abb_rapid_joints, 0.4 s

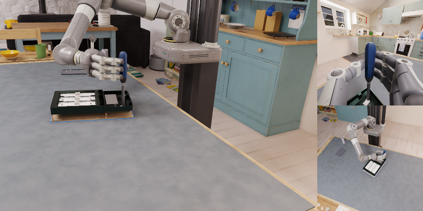R joints 18 70 47 88 6 95 -67, 474 352 198, -63 78 -4, 78 63 -1, 21, tips 0 -24 176, 30 20 178, 0 20 178, -30 20 178. Torso joints 704. Base. Camera 809 1403 490, -40 -84 -37, -91 41 5
MoveAbsJ [18.5,69.9,47.4,87.8,5.7,94.6,-66.8], vmax, fine, tool0;
g_MoveTo 20.7;
Set_thumb [0.0,-24.2,175.6];
Set_index [30.3,19.7,177.9];
Set_middle [0.0,19.8,177.9];
Set_ring [-30.3,20.4,177.5];
Set_torso [704.2];
Set_base [0.0,0.0,0.0];

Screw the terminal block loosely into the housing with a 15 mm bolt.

MoveAbsJ [18.7,69.7,47.7,88.0,5.8,94.6,-67.1], vmax, fine, tool0;
g_MoveTo 5.8;
Set_thumb [0.0,-4.9,168.5];
Set_index [30.3,9.6,174.8];
Set_middle [0.0,6.8,173.0];
Set_ring [-30.3,10.9,174.1];
